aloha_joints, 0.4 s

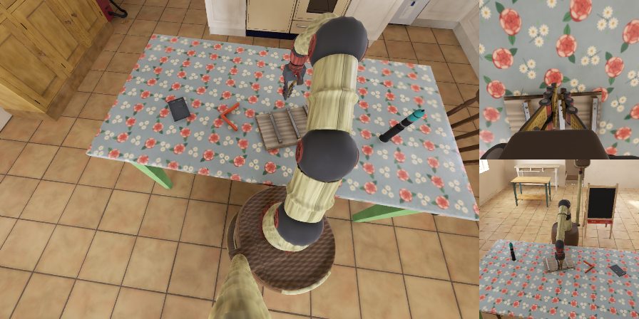R joints 26 31 28 71 0 50 -19, 640 -298 850, 1 -1 -100, -11 -99 1, 6. Torso joints 155. Base. Camera 35 169 1623, 38 -13 -92, -31 -95 0
[0.453, 0.536, 0.482, 1.237, -0.001, 0.879, -0.339, 0.04, 0.155, 0.000, 0.000, 0.000]

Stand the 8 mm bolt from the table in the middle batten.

[0.452, 0.536, 0.483, 1.238, -0.002, 0.878, -0.337, 0.00, 0.155, 0.002, 0.004, 0.000]
